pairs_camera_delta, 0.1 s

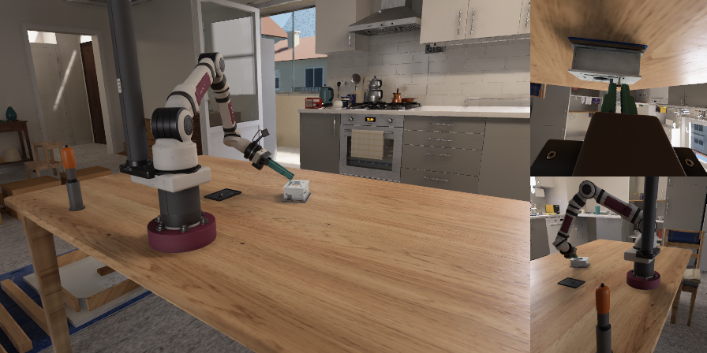R 86 -3 1216, 83 55 -10, 28 -25 93, 6. Camera 372, -3 -97 -25

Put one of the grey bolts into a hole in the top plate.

position x=+1 y=+3 z=+1 grip=-6
